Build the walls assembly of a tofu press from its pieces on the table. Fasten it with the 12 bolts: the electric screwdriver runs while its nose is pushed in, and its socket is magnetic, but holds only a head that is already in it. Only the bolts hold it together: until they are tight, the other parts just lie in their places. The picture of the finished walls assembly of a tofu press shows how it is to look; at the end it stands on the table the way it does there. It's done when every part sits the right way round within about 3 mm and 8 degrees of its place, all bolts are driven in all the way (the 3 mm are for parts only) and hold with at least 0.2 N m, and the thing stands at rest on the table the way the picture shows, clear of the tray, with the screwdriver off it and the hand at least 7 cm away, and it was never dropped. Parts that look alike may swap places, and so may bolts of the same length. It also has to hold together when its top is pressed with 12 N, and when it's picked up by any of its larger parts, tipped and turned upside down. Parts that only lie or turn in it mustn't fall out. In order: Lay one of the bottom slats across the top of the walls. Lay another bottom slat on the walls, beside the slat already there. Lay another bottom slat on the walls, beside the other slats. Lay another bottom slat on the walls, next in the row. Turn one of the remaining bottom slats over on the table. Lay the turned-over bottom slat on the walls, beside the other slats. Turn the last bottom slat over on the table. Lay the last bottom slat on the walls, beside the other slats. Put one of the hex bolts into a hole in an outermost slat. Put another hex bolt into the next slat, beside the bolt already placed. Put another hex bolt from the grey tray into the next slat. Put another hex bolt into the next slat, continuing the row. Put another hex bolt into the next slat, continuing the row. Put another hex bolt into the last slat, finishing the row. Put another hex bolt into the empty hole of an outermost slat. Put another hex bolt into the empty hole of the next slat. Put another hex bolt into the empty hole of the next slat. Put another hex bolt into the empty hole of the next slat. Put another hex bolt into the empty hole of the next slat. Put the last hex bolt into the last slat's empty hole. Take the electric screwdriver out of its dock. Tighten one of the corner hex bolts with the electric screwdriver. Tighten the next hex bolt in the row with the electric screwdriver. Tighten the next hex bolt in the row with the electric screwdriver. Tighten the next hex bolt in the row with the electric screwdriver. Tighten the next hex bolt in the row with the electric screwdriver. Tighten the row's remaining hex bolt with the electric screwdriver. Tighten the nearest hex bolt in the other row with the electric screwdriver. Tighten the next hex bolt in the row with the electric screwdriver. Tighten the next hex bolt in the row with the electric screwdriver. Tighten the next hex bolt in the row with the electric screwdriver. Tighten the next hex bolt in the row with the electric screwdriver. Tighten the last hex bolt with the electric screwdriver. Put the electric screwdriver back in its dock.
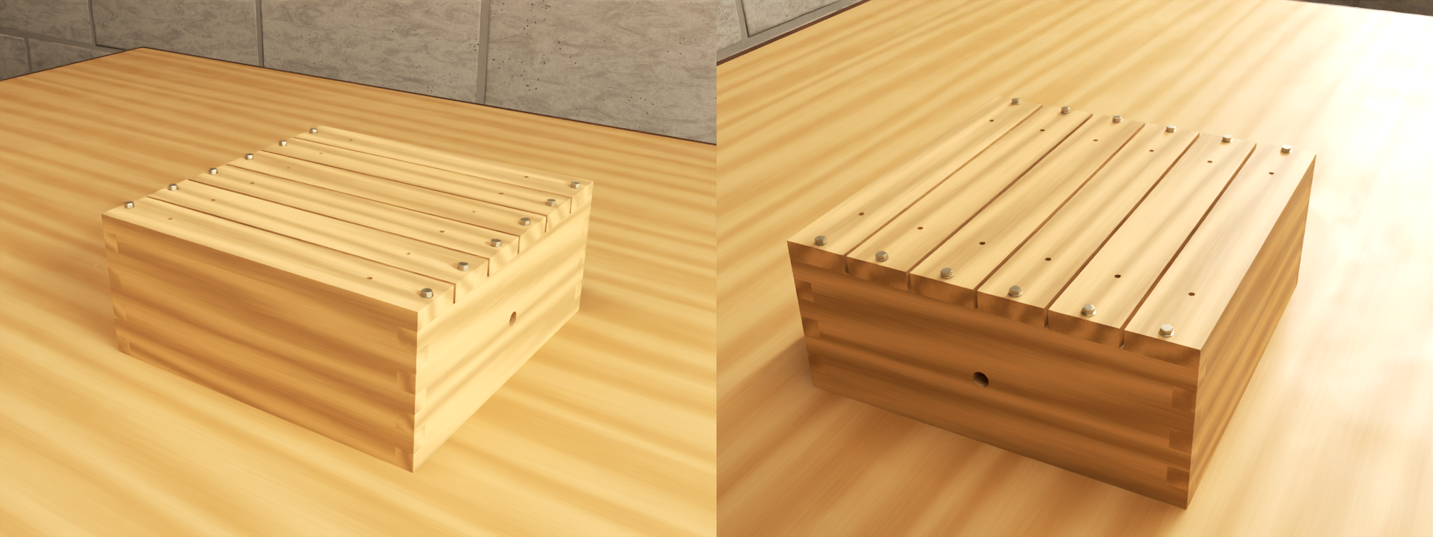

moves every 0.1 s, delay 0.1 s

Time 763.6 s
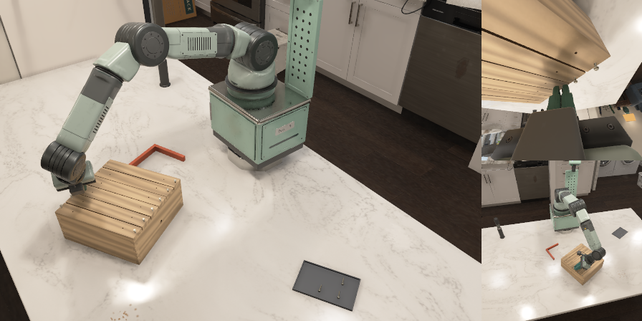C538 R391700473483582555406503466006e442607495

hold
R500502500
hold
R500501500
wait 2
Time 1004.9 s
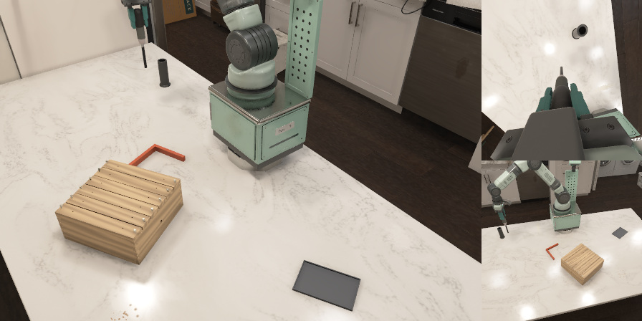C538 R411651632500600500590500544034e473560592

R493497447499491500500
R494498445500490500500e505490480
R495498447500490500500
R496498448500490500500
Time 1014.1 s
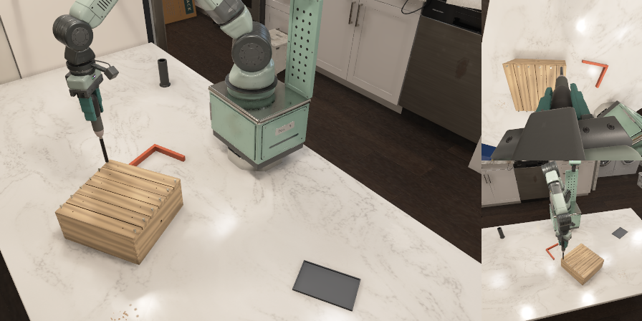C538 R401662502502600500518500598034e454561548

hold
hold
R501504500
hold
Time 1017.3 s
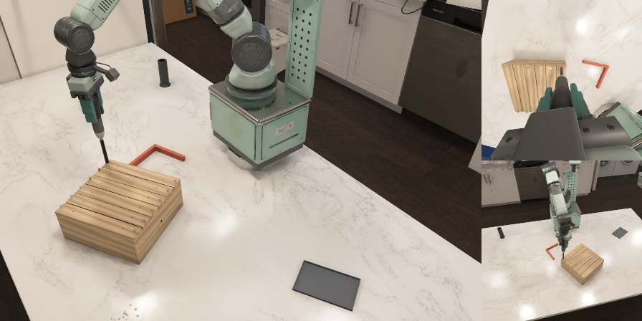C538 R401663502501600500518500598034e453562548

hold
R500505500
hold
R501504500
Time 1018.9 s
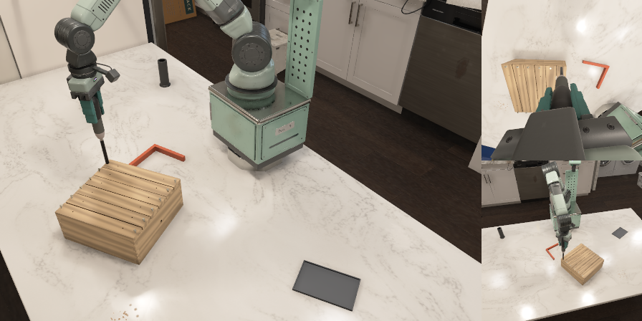C538 R401664502501600500518500598034e453562548

hold
R500505500
hold
hold
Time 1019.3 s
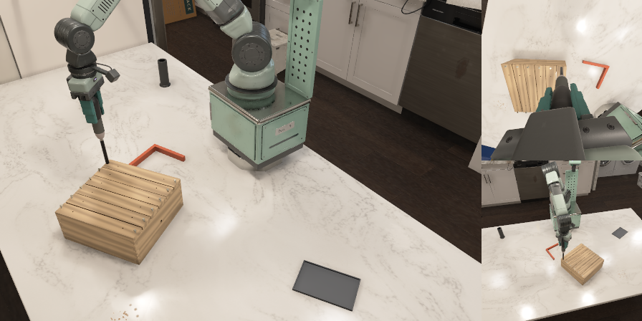C538 R401664502501600500518500598034e453562548

hold
R500504500
hold
hold
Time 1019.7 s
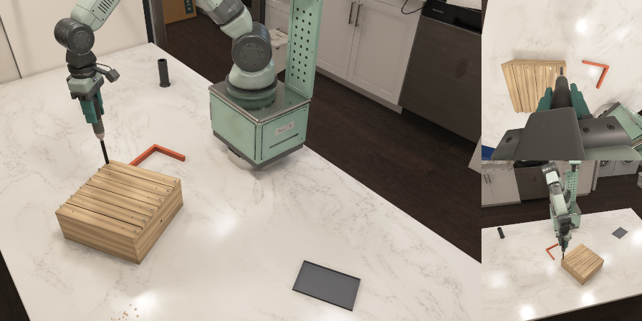C538 R401664502501600500518500598034e453562548

hold
hold
hold
hold
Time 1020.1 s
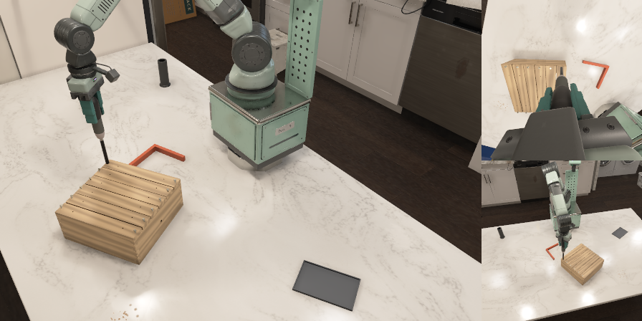C538 R401664502501600500518500598034e453562548

Re535489429
hold
R501504500500500501500
hold
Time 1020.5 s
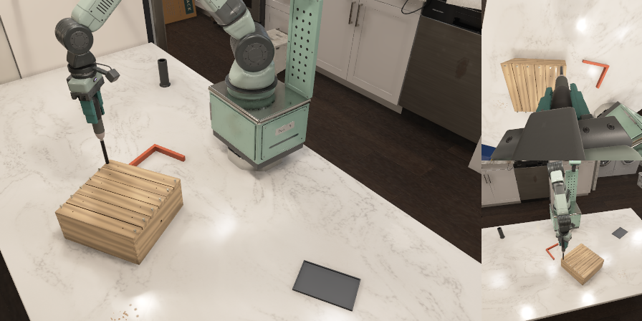C538 R402664502502600500517500598033e458559537

hold
R499504500
hold
hold
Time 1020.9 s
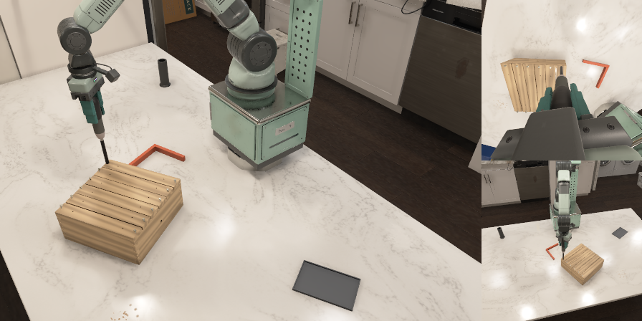C538 R402664502502600500517500598034e462559530

hold
hold
hold
hold
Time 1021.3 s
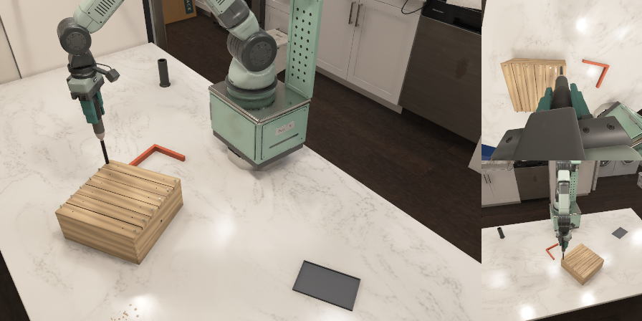C538 R402664502502600500517500598034e462559530

hold
hold
hold
hold
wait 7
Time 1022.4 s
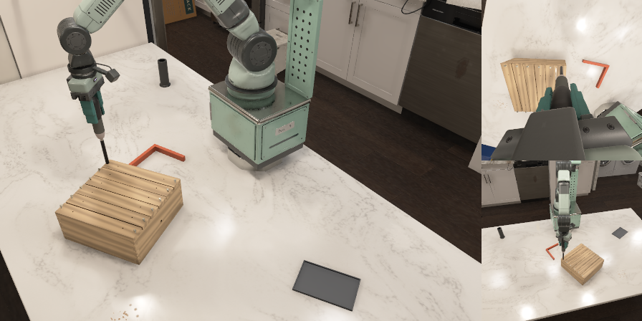C538 R402664502502600500517500598034e462559530

hold
hold
hold
hold
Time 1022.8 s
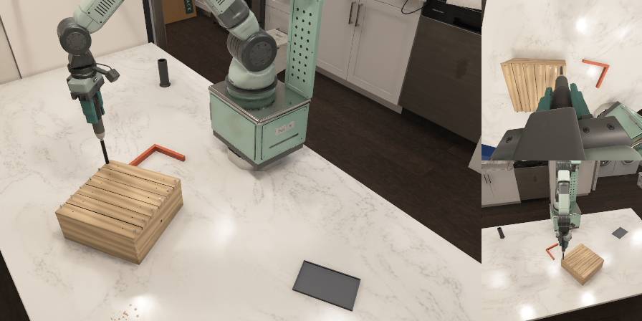C538 R402664502502600500517500598034e462559530

hold
hold
hold
hold
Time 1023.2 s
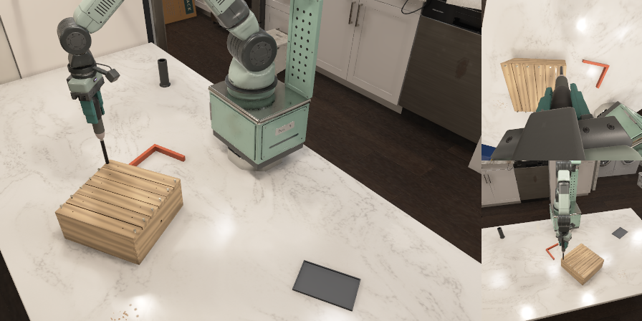C538 R402664502502600500517500598034e462559530

hold
hold
hold
hold
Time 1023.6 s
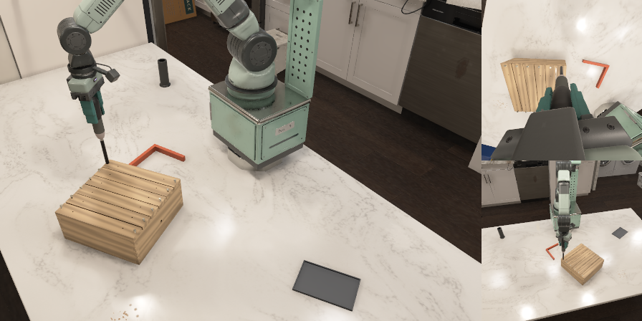C538 R402664502502600500517500598034e462559530

hold
R499496500
R498484500
R497482497
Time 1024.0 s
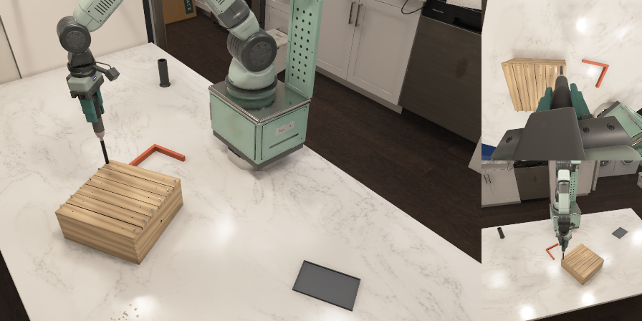C538 R402662502502600500517500598034e462558530

R496486492
R494495486
R491497480
R492499480
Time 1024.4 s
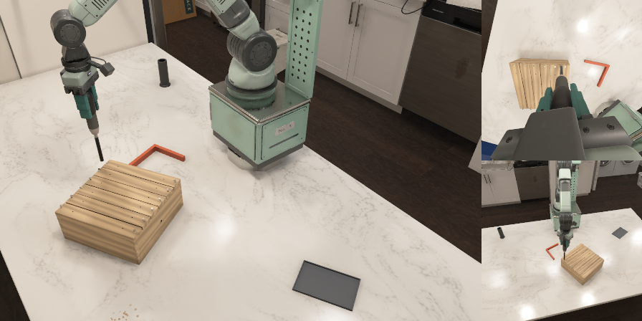C538 R399658498501600500518500598034e463558529

R494502486
R497503493
R499502497
hold
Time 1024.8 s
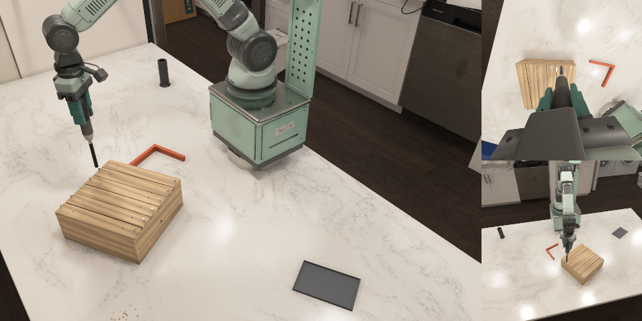C538 R397659493501600500517500598034e460561526

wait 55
R501499500
R503499500
R504499500
hold
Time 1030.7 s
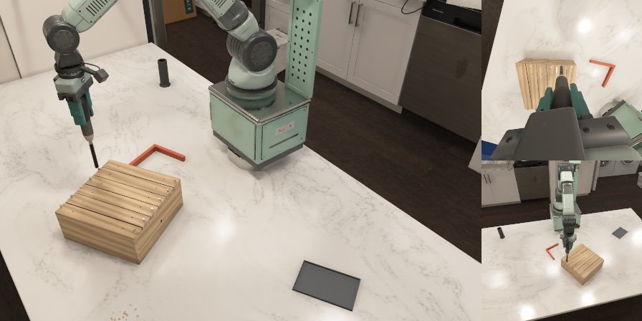C538 R398659493501600500517500598034e461561526

hold
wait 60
R500500500
R500502501
R500504501
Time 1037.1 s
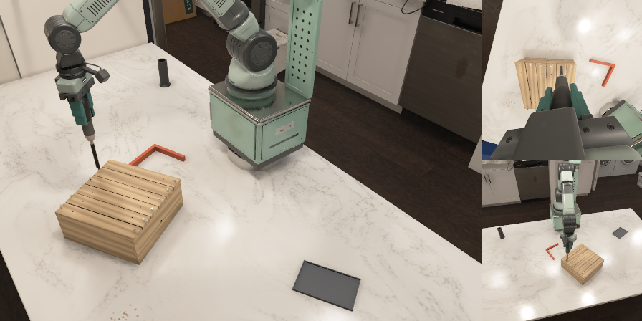C538 R398659493501600500517500598034e461561526

R500505501
R500505500
R500505500
R500506500
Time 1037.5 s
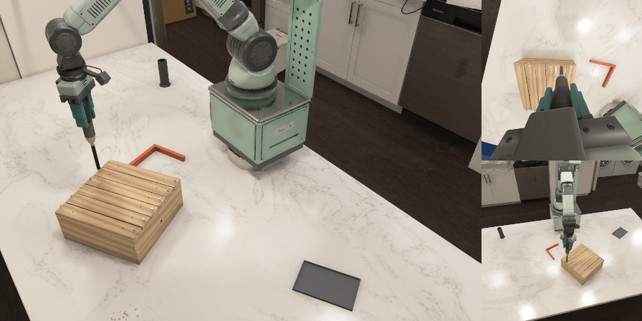C538 R398661493501600500518500598034e460561526

R500504500
hold
R501504500
hold
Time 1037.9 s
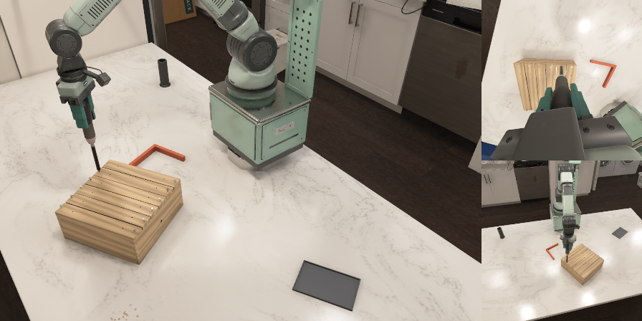C538 R398662493501600499518500598034e460561526

R500505501
R500505501
hold
R501505500
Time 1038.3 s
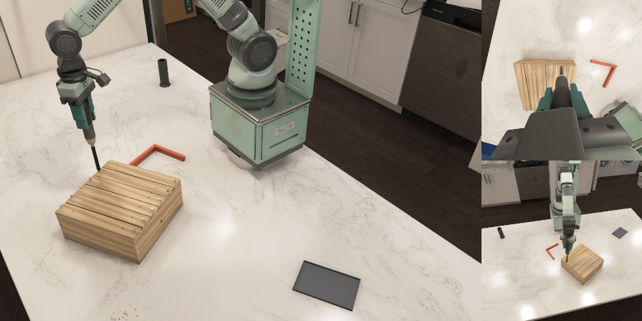C538 R398662493501600499518501598034e460562526

hold
R500505500
hold
hold
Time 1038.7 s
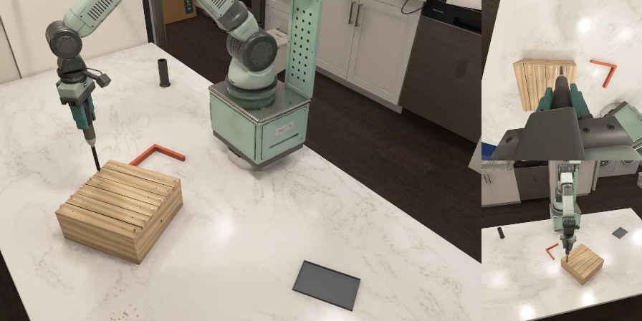C538 R398662493501600499518500598034e459562525

hold
hold
hold
hold
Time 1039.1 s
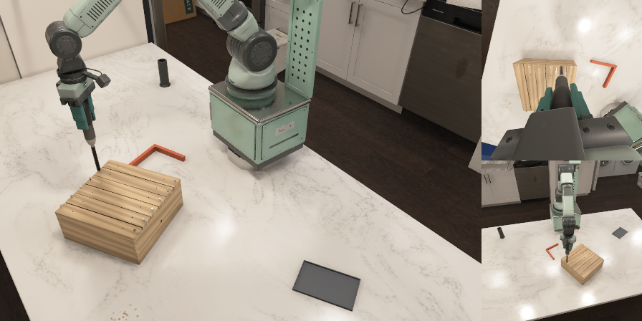C538 R398662493501600499518500598034e459562525

R501505500
hold
R500504500
R500504500
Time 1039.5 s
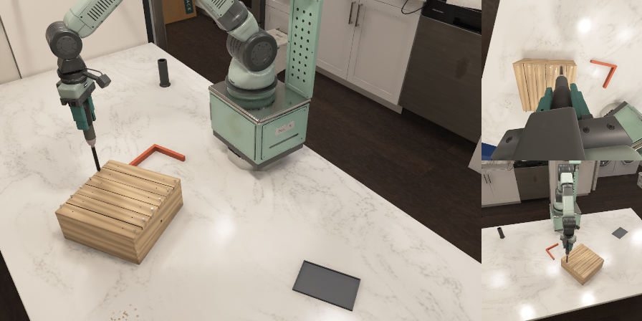C538 R398662493501600500517500598034e459562525

hold
hold
R500505500
hold
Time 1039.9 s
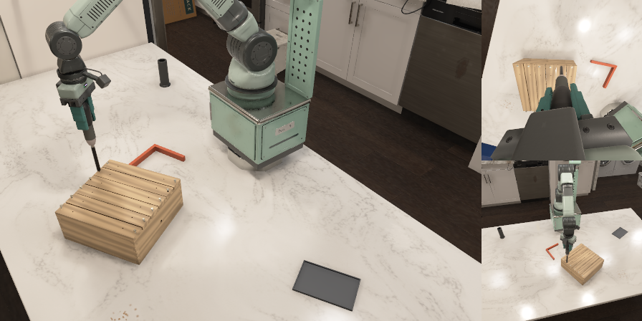C538 R398663493501600500517500598034e459562525

hold
hold
hold
hold
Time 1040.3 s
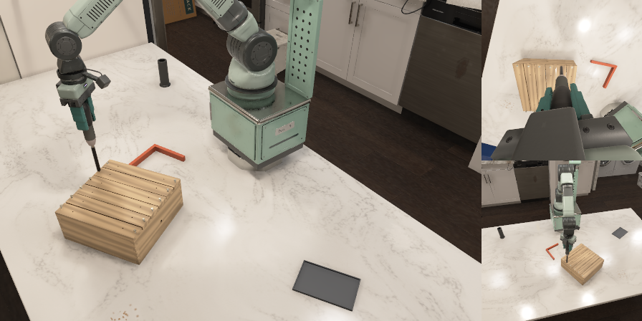C538 R398663493502600500517500598034e459562525

hold
hold
hold
R501505500
